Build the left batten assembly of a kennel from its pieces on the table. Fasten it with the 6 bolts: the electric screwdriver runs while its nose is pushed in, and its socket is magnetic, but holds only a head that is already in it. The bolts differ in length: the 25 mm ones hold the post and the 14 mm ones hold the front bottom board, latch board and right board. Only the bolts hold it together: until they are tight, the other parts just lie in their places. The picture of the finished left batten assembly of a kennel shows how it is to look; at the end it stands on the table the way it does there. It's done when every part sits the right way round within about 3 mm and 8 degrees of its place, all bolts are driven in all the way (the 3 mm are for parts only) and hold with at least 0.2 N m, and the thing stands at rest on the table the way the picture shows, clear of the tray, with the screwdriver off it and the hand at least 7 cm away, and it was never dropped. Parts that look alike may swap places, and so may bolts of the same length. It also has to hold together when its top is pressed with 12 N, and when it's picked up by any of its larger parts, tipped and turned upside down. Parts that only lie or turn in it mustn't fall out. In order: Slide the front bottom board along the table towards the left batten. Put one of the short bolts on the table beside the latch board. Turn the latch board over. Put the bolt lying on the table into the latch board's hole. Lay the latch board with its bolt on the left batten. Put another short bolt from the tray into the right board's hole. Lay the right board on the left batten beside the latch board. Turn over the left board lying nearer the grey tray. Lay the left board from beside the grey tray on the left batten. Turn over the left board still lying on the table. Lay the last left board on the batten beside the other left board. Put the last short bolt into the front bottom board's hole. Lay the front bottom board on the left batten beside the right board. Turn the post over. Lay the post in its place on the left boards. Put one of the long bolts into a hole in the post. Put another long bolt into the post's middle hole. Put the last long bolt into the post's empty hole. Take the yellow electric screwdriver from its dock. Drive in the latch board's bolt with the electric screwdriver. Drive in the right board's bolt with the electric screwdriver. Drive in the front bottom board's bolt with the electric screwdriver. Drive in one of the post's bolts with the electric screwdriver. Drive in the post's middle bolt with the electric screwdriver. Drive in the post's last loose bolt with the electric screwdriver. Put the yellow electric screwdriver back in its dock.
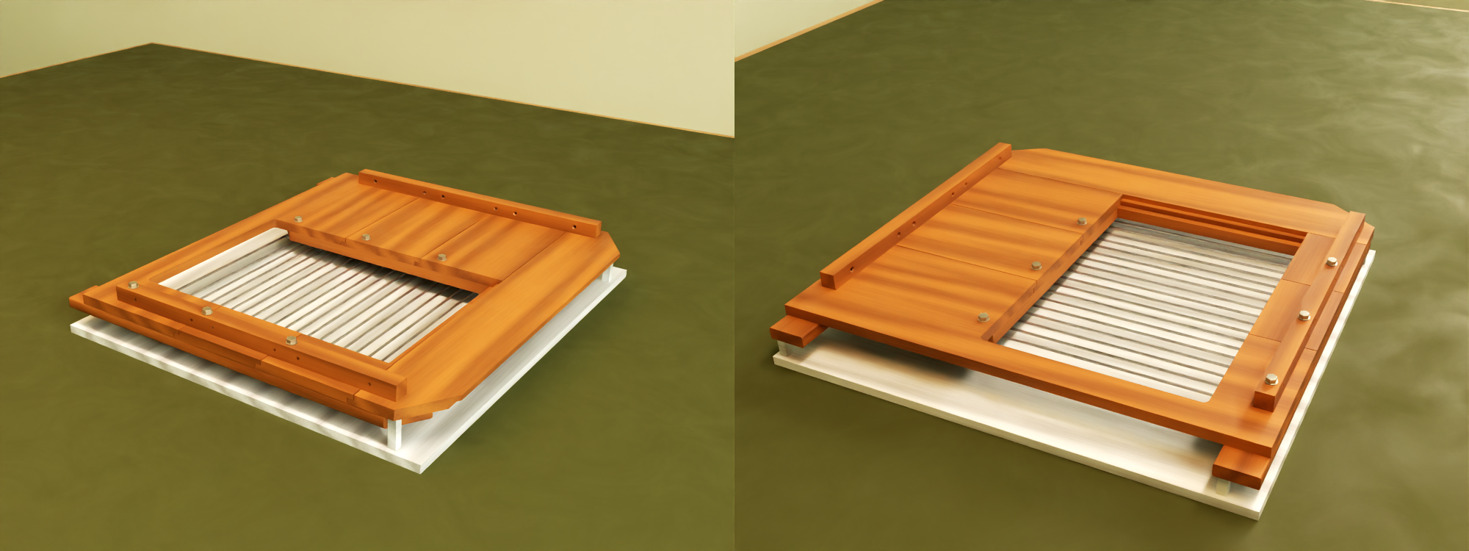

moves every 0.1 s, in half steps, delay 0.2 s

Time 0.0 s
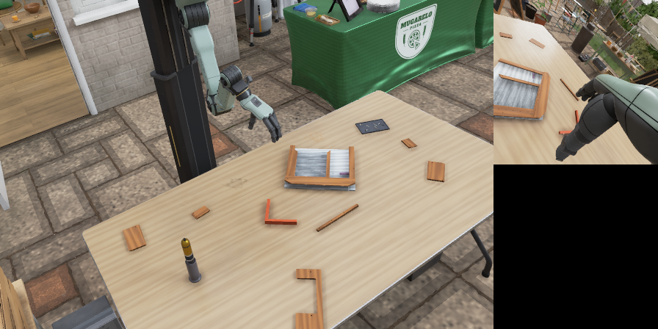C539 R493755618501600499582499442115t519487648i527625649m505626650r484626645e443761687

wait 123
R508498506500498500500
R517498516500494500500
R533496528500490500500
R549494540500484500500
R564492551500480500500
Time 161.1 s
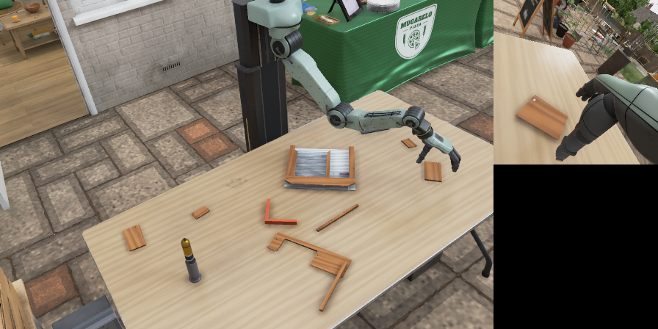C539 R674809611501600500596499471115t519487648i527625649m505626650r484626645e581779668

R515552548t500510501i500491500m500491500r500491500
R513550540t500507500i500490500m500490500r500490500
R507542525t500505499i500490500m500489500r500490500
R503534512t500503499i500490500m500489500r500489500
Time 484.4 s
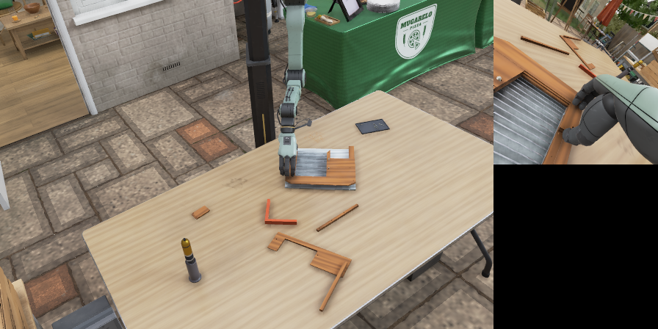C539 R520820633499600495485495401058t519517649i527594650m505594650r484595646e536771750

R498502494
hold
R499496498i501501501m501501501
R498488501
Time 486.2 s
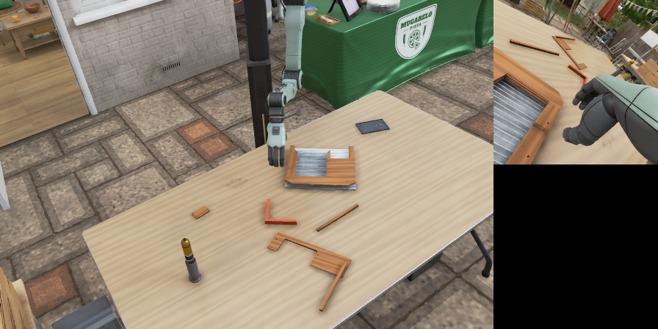C539 R509806635500600499485499401057t519518649i528594650m505594649r484595646e532770746

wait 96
B499500501
R504500499 B495500507
R516500498500496500500 B487500517
R529500498500492500500 B479500527
R534500501500492500500 B471499536
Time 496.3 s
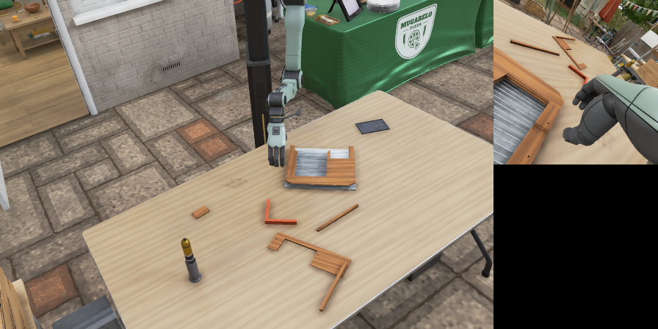C539 R509806635500600499485499401057t519518649i528594650m505594649r484595646e532770746

R535500501500492500500 B465499544
R536500502500492500500 B460498550
R530500504500494500500 B455498557
R527500507500496500500 B452497560
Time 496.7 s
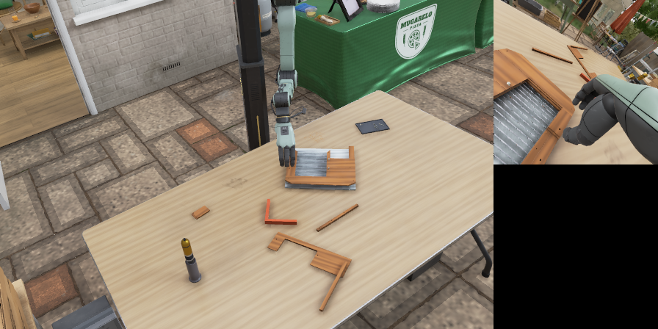C539 R520806634499600499502499400057t519518649i528594650m505594649r484595646e525770748

R518500505501496498500 B451497561
R511500503 B452497560
B453497559
R499502498 B455498556
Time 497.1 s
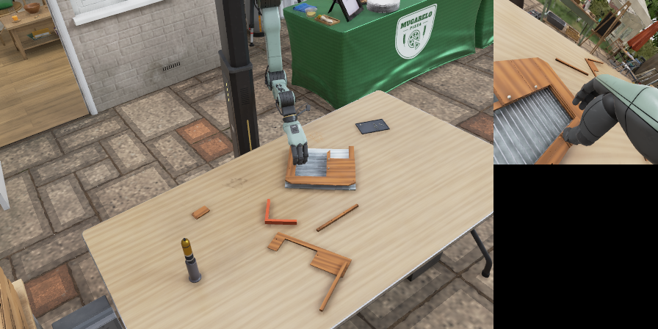C539 R531806637500600499525499403057t519518649i528594650m505594649r484595646e510770748

R493500496500502500500 B459498550
R485500492500504500500 B465498545
R482500488498504501500 B471499537
R475500486498506501500 B478499526
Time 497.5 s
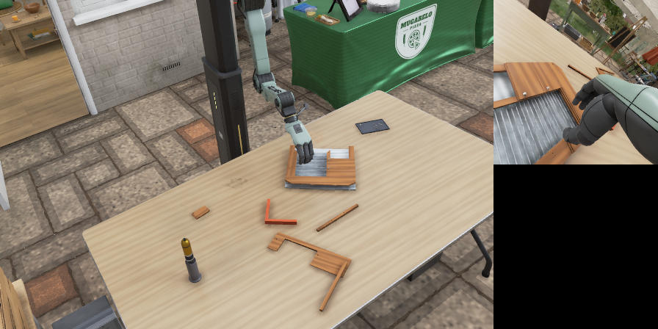C539 R535806638500600499541499409057t519518649i528594650m505594649r484595646e495770744

R470500481500508500500 B486499517
R467500480500508500500 B494500507
R468500482501508502500 B495500501
R475500486501506502500 B489500501
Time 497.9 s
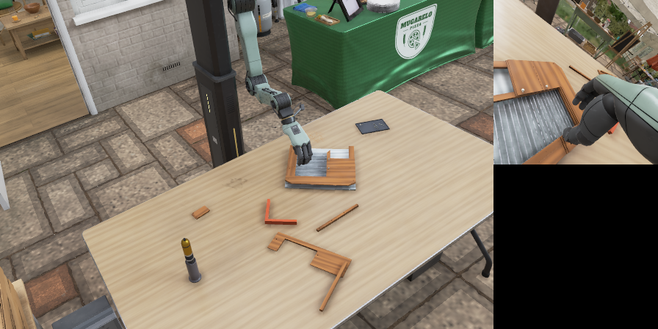C539 R531806636501600499545499411057t519518649i528594650m505594649r484595646e487770740

R483498490500504500500 B480500501
R488500493 B471500500
R491500496 B462500499
B455500499
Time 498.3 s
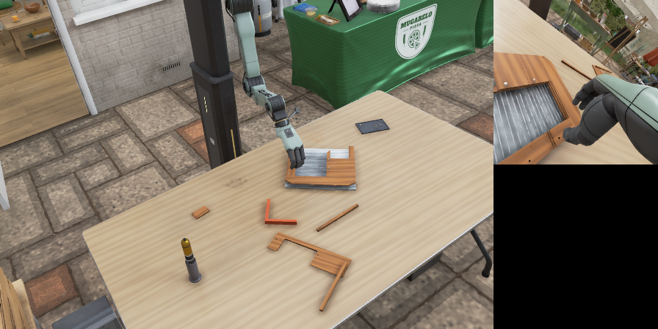C539 R523806630500600499541499409057t519518649i528594650m505594649r484595646e482769736

B450500500
B446500500
B442500500
B440500500
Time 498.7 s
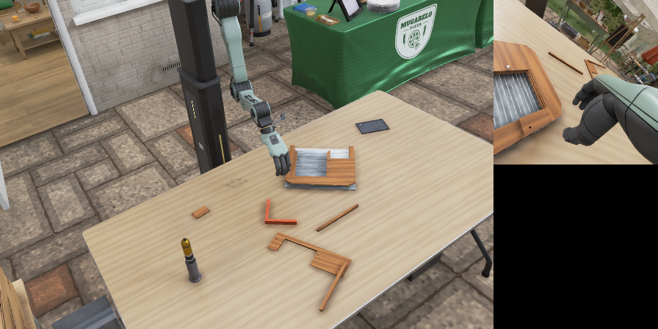C539 R506806620500600499541499409057t519518649i528594650m505594649r484595646e465769726

B440500501
B441500501
B444500501
B447500500
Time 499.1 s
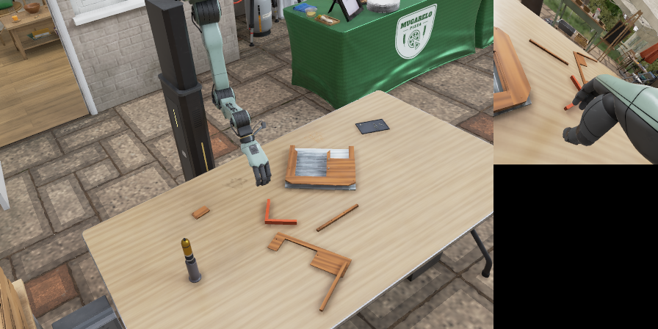C539 R483806605500600499541499409057t519518649i528594650m505594649r484595646e443769712

B452500500
B459500500
B466500501
B474500501
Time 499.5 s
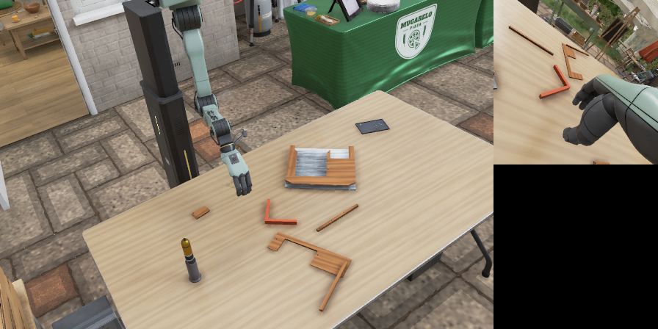C539 R463806593500600499541499409057t519518649i528594650m505594649r484595646e423769699

B483500500
B492500500
hold
hold
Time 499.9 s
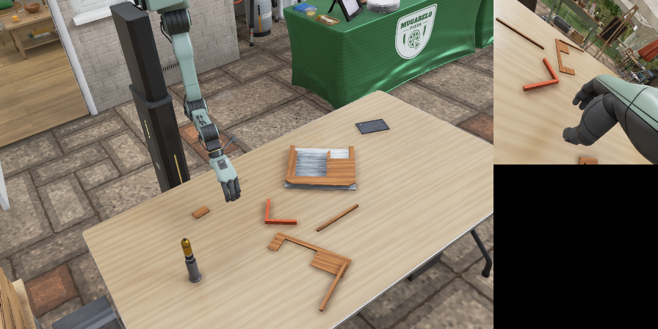C539 R454806587500600499541499409057t519518649i528594650m505594649r484595646e413769692

hold
R500500500
hold
R498500501
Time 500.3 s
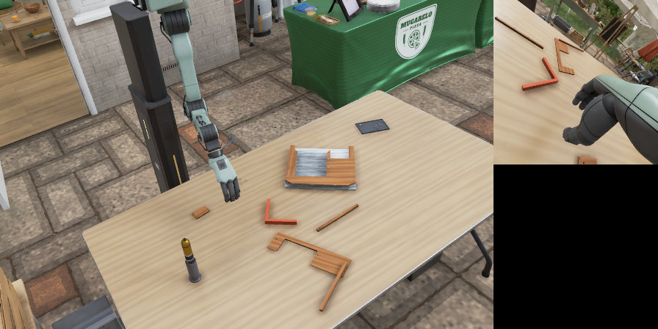C539 R453806586500600499541499409057t519518649i528594650m505594649r484595646e413769692

hold
hold
hold
hold
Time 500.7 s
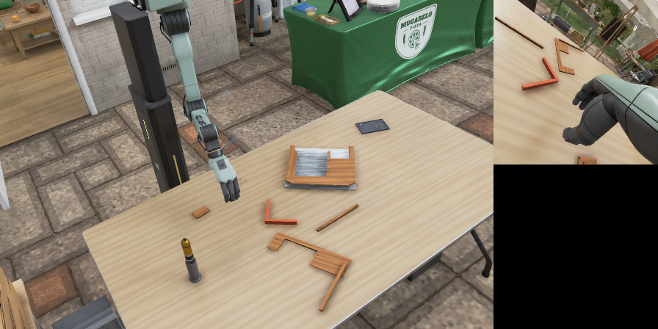C539 R453806586500600499541499409057t519518649i528594650m505594649r484595646e413770692

hold
hold
hold
R494500502500506500500
R488498501500512500500
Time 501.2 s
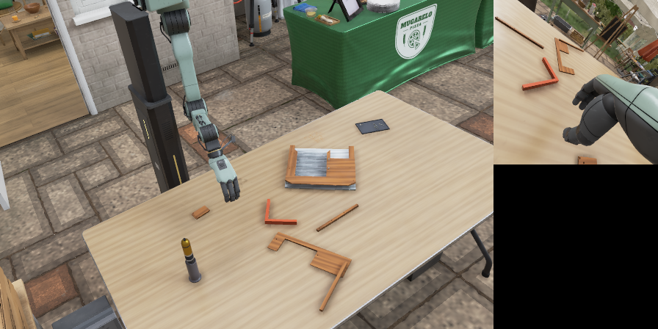C539 R453806586500600499541499409057t519518649i528594650m505594649r484595646e413770692

R478498504500520500500
R467498507500530500500
R457500510500540500500
R451502510500546500500
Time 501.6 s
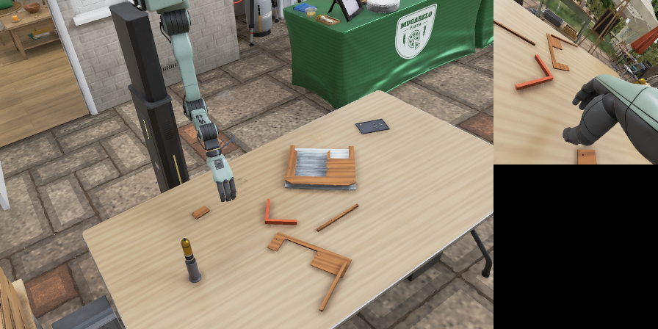C539 R450806587500600499530499405057t519518649i528594650m505594649r484595646e413770694

R449502510500550500500
R449504510501552502500
R447506511501550502500
R446508509501550502500
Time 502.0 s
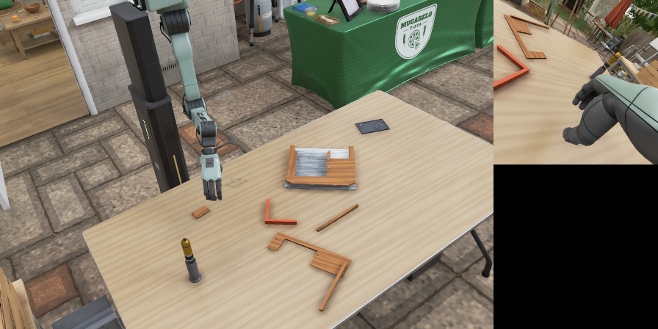C539 R440806588501600499499499400057t519518649i528594650m505594649r484595646e411771699

R444510509501552502500
R446512509501552502500
R446514509501550502500
R448516508501548502500
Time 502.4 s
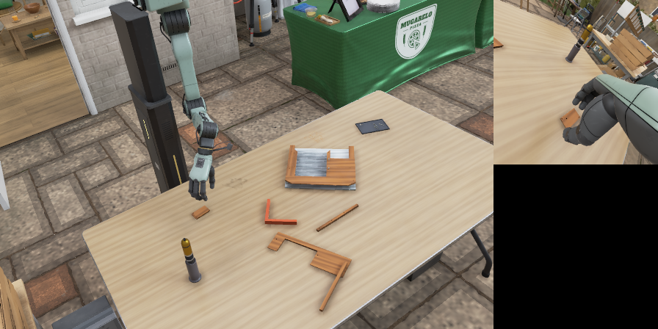C539 R428808590501600499461500408057t519518649i528594650m505594649r484595646e411772700

R455516508501544502500
R460514507501538502500
R472510504501526502500
R482508503501516502500
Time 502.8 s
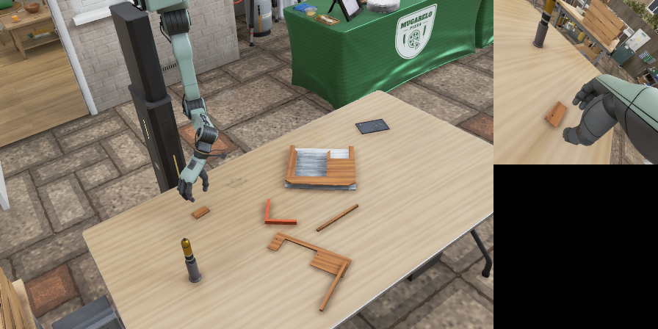C539 R416812592500600499428499431057t519518649i528594650m505594649r484595646e411771698

R490504503500508500500
R498500501500502500500
R500500500
hold
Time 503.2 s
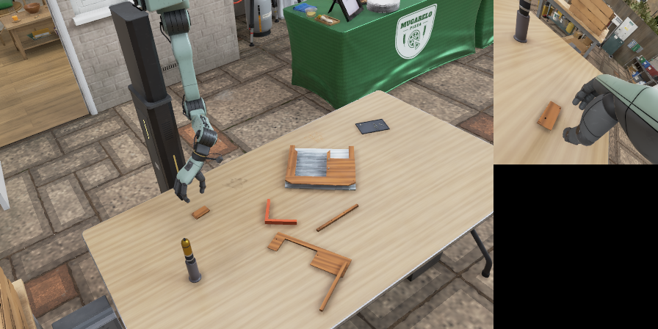C539 R412813593500600499420499439057t519518649i528594650m505594649r484595646e411771697

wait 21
R499500498t500498500i500502500m500502500r500502500
R503508487499498502500t500495500i500505500m500505500r500505500
R505518472t500498500i500502500m500502500r500502500
R507532457497496505500t500496500i500503500m500503500r500503500
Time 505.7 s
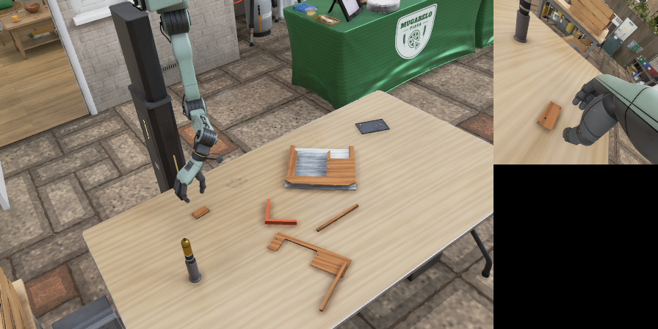C539 R412813593499600499421499439057t519518649i528595650m505595649r484595646e411771697

R507544452495494505500t500494500i500506500m500506500r500506500
R507544467497496505500t500492500i500508500m500508500r500508500
R504536484t500494500
R501526496
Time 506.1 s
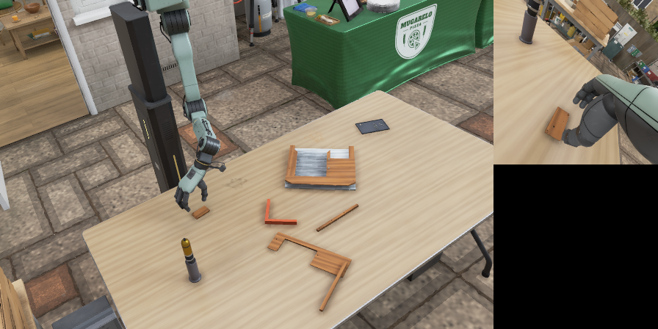C539 R413820584496600497423495437068t519513649i528600650m505600649r484600646e413769691

R501522502
R501516502
R502508501
R503506503498500501500
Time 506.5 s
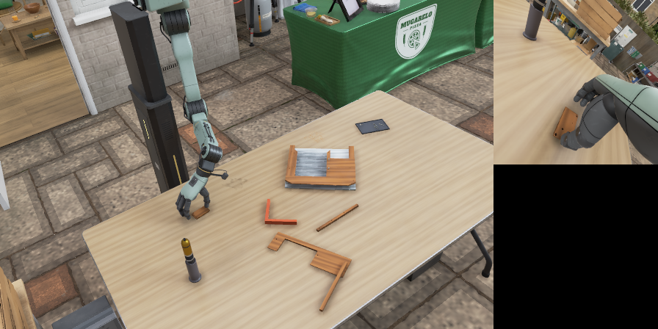C539 R414827582495600497423494437079t519507649i528605650m505605649r484606646e414768689

R503508503
Rt501502500
R502506501i500497500m501498500r500499500
R503504503t501505500m501499500r500495500
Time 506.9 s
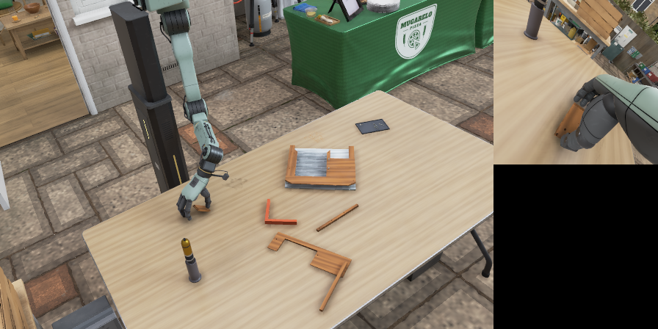C539 R415828583495600496423494437081t519505648i528605650m505605649r484606646e414768689

R504504505t501509500i499495500m500498500r500494500
R505504505r500495500
R505504505t501509500i500496500m500497500r500496500
R505504505t501508500i500496500m500497500r500496500
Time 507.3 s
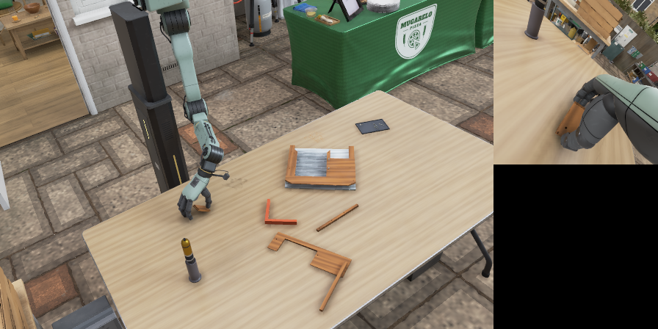C539 R415828583495600496423494436076t519508648i527602650m505604649r484602646e414769690

R505504505t501507500i500496500m500496500r500496500
R505504505t501507500i500497500m500497500r500496500
R505504505t501506500i500497500m500497500r500496500
R506504507t501506500i500497500m500497500
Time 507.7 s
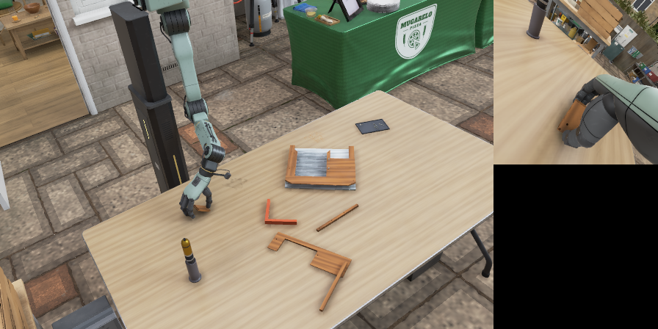C539 R417828584495600496423494436067t519513648i527598650m505601649r484597646e414769690

R508504506t501505500i500497500m500497500r500497500
R507504504t501505500i500497500m500497500r500497500
R505504505t501504500i500497500m500496500r500497500
R506504507t501505500i500496500r500497500
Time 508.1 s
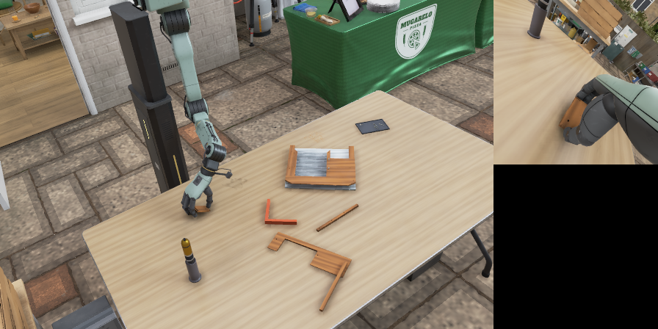C539 R418828585495600496423494437055t519520648i527593650m505597649r484593646e414769691

R508504506t501506500i500495500m500496500r500497500
R508504506t501506500i500495500m500496500r500497500
R506502507t501506500i500495500m500495500r500496500
R506502507t501507499i500494499m500495499r500496500
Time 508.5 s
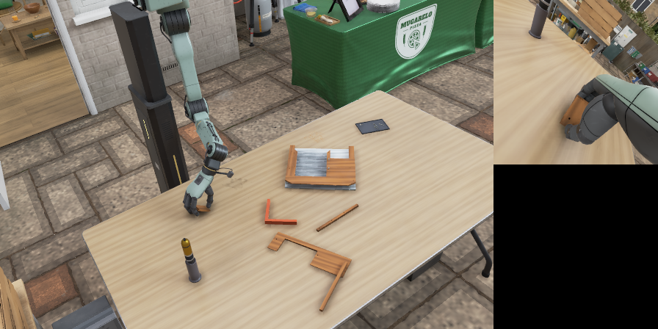C539 R419828586495600496423494436047t519526648i527590650m505593649r484589646e415769692

R506502507t501508499i500494499m500495500r500496500
R508502506t501508499i500494499m500495500r500496500
R507502504t501508499i500495500m500496500r500496500
R505502503t501508498i500494499m500495499r500496500
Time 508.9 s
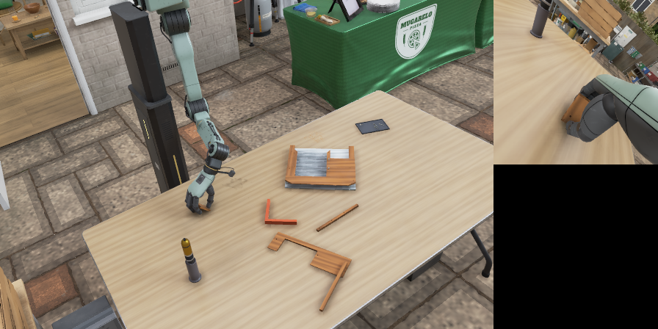C539 R421828588495600496423494436030t520534647i527581649m505586649r484584646e415770693

R505500503t501508498i500494499m500495499r500496500
Rt500507498i500494499m500495499r500496500
Rt500506498i500495499m500496499r500496500
Rt500506499i500496499m500496500
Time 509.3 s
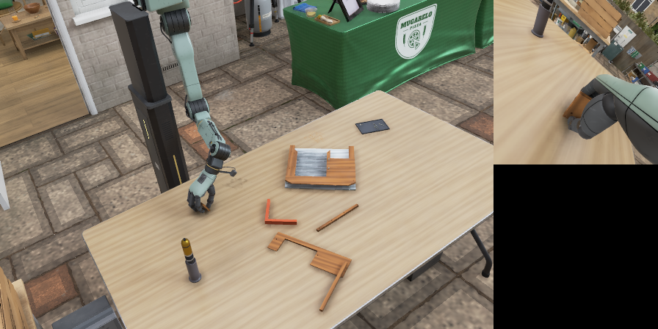C539 R422829589495600496423494437016t521543646i527575648m505581649r484579646e415770693

R500500500t501506499i500495499m500496500r500497500
Rt501507498i500495499
Rt501509497i500493498m500496499r500497500
Ri500493498m500496499
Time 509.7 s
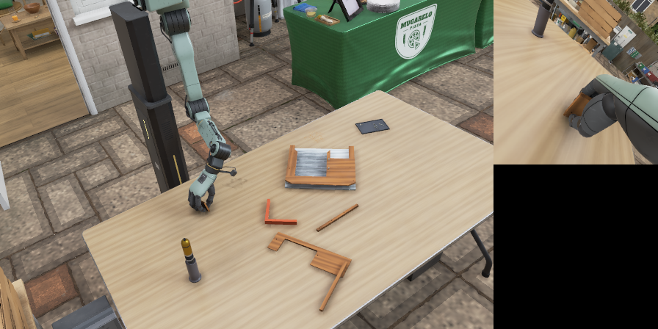C539 R422829589495600496423494437005t521549645i527570648m505575648r484574646e415770693

Rt501509497i500493498m500496499r500498500
Rt501510497i500492498m500496499
Rm500495499r500498500
Rt501511497
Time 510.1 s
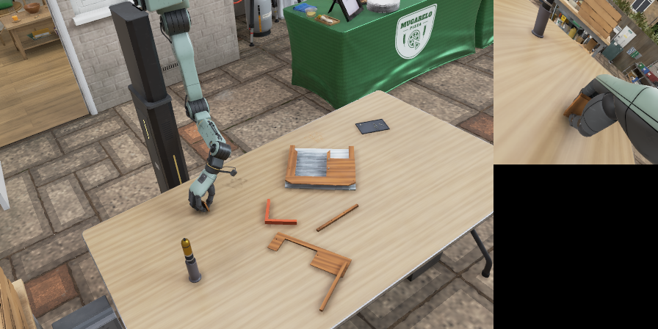C539 R422828589495600496423494436003t521549645i527569648m505574648r484571646e415770693

Rt501511496i499491497r500498500
Rt502512495m501494498
Rr500498500
hold
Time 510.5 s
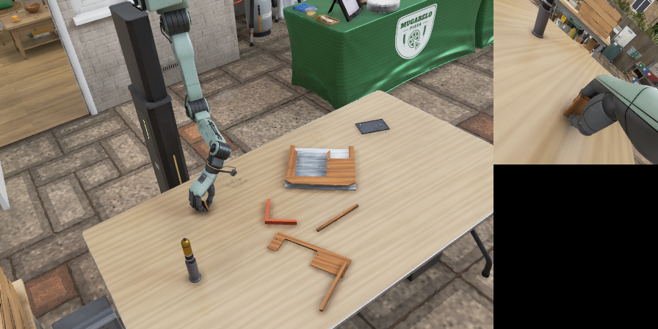C539 R422828589495600496423494436003t520549646i527569648m505574649r484569646e415770693

Rt502512496i500490497
hold
hold
Rt502514495m500494498
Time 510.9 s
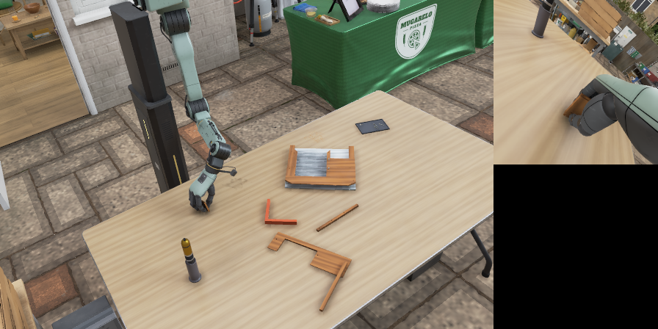C539 R422828589495600496423494436003t521549645i527569649m506573649r484568646e415770693

hold
hold
hold
R498498499495500505500
R493494496491500513500
